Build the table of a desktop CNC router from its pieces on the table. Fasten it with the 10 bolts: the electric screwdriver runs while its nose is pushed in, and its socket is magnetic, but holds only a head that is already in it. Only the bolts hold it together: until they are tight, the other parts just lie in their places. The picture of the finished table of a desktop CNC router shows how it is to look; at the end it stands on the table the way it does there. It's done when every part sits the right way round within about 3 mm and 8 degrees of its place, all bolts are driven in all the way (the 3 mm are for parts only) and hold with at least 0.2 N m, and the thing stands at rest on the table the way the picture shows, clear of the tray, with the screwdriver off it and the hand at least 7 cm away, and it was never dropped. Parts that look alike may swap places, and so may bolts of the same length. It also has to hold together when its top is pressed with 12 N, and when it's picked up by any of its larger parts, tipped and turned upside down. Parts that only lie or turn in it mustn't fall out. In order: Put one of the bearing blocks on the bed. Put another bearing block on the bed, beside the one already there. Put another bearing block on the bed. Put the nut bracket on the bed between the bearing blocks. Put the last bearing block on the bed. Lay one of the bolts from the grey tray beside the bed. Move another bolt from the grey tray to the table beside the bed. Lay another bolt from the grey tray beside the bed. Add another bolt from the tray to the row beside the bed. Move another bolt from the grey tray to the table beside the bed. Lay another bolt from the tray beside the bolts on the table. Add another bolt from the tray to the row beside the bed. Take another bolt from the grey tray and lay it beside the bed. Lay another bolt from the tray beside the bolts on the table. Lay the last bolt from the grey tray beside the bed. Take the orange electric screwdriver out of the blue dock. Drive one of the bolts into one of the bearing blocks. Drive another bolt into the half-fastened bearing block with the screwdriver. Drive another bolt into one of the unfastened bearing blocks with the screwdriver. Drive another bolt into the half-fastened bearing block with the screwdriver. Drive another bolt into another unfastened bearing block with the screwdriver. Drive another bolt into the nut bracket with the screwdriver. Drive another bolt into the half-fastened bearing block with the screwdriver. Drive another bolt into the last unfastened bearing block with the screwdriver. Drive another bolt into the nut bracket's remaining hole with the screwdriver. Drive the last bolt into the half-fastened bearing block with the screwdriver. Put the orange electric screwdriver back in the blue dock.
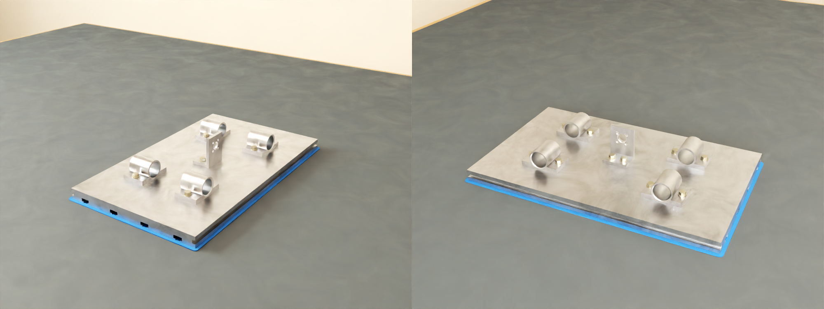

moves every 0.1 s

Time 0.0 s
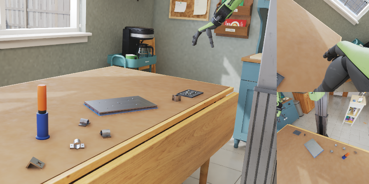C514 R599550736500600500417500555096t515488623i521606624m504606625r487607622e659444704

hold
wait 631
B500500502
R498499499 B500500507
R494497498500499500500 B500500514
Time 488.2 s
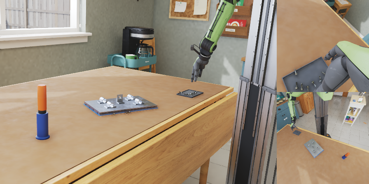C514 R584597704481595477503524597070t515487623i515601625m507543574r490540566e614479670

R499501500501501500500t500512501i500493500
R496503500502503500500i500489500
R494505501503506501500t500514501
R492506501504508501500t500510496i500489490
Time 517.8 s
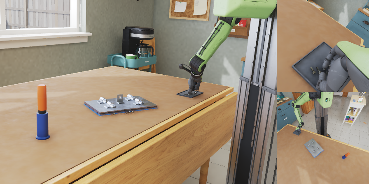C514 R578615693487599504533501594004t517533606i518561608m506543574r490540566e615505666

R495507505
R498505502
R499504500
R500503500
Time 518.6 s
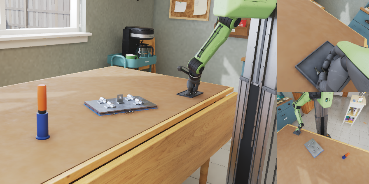C514 R577618694486599504533501594003t517533606i518561607m506543574r490540566e614508665

R500501500i500500501
hold
hold
Rt500504500i500495500
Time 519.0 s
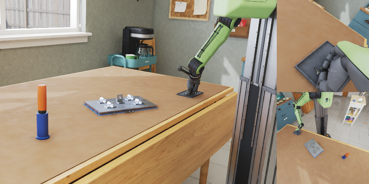C514 R577618694487599504533501594003t517534606i518560608m506543574r490540566e614508665

R500501500500500500500
hold
R500501500i500496500
Rt500501500i500496500
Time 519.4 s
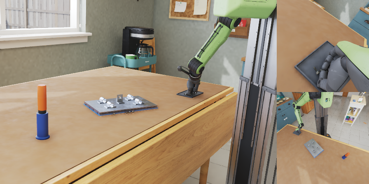C514 R577618694487599504533501594000t517538606i519555607m506543574r490540566e614508665

Rt500501501i500496501
Rt500502500i500497500
Rt500499500i500499500
Rt500502498i500498498m500500498r500501498
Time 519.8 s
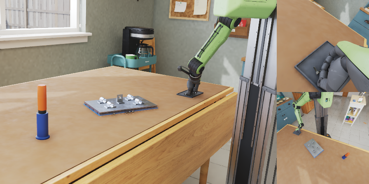C514 R577618694487599504533501594000t517538606i519553608m506543574r490540566e614508665

Rm500500497r500500497
Rt501504499i501497499m500500497
R500498500m500500497r500500497
R499495500m500500497r500500497
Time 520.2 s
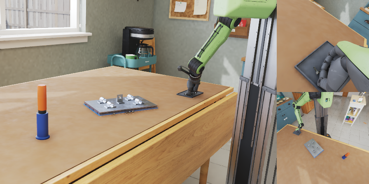C514 R577618694486599504533501594000t518539606i520553608m506543570r490540562e614508665

R499491500501500500500i500496498m500500497
R500490500t500504498m500500497r500500497
R500494500m500500497
R500498500500500500500i501495497m500500497r500501497
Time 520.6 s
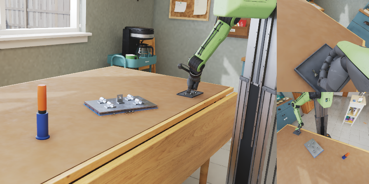C514 R577615694486599505533500595000t518539606i519552608m507543566r490540559e614505667

Rm500500497
R500500500m500501498r500501498
Rm500501498r500501499
hold
Rm500501499r500501499
Rr500501499
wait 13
R499499501
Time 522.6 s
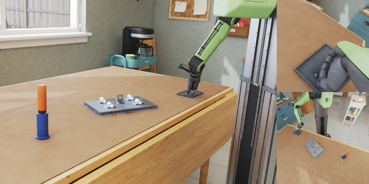C514 R577615694486599505533500595000t518539606i519552608m507545563r490543556e614505667

R497497504501501501500
R493495508503502502500
R487493512505503502500
R480490512506503503500
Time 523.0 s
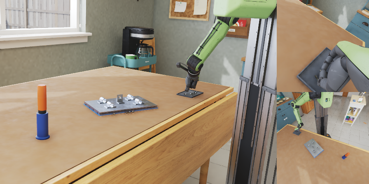C514 R574613697484598509535497594000t518539606i519552608m507545563r490543556e612505668

R473488509506503504500
R465487504505502504500
R459487495504501504500
R456486486503500504500
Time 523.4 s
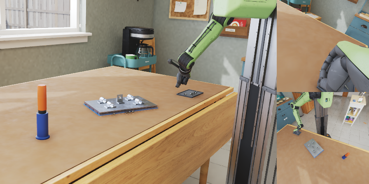C514 R560608698479596517538492592000t518539606i519552608m507545563r490543556e606507669

R455484479502500504500
R455484474500499504500
R458483471499498504500
R460482469499498503500
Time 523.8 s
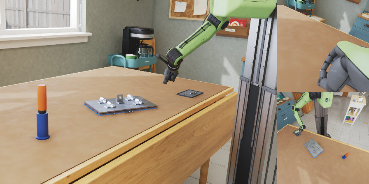C514 R543602689474595518538493592000t518539606i519552608m507545563r490543556e601512668

R463482468498498503500
R465482467497498503500
R467482466497498503500
R467481465496498503500
